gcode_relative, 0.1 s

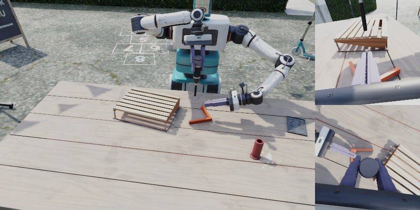R 438 2 302, 33 10 -94, 27 -96 -1, 36. L 439 71 93, -1 -96 -27, -100 1 0, 2. Base. Camera 1634 -20 875, -82 -13 -56, -15 99 0

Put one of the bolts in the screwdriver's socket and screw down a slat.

T1 G91 G1 X0.0 Y0.0 Z0.0 A0.0 B0.0 C0.0 S20.3
T2 G91 G1 X-1.3 Y-15.7 Z1.6 A-2.5 B0.1 C0.1 S0.0
